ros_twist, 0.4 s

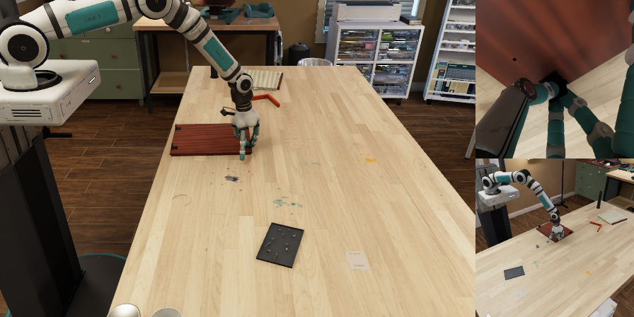R 651 316 788, 14 5 -99, 99 7 15, 0, tips 0 -6 145, 102 -33 138, 6 7 147, -3 8 149, -107 -35 135. Base. Camera 631 -990 1505, -2 86 -52, 100 2 0

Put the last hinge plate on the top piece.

twist: {linear: {x: 0.005, y: 0.004, z: -0.006}, angular: {x: -0.13, y: 0.17, z: 0.00}}
gripper: {position: 0.000}
thumb: {thumb_x: 0.000, thumb_y: 0.000, thumb_z: 0.000}
index: {index_x: 0.000, index_y: 0.000, index_z: 0.000}
middle: {middle_x: 0.000, middle_y: 0.000, middle_z: 0.000}
ring: {ring_x: 0.000, ring_y: 0.000, ring_z: 0.000}
little: {little_x: 0.000, little_y: 0.000, little_z: 0.000}
cmd_vel: {linear: {x: 0.000, y: 0.000}, angular: {z: 0.000}}
